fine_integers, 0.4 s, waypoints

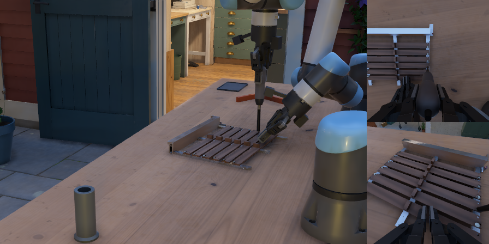R 307 1 39, 63 18 -76, 26 -97 -1, 6. L 353 -99 192, 0 0 -100, -14 -99 -1, 34. Camera 13 1418 513, 35 -89 -29, -93 -37 1
30718,122,3852,-28335,-3687,-10430,584,35311,-9882,19213,-31286,2252,-34,3371

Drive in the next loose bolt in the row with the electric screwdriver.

30846,75,3559,-28449,-3652,-10160,803,35323,-9907,21606,-31232,2247,84,2397
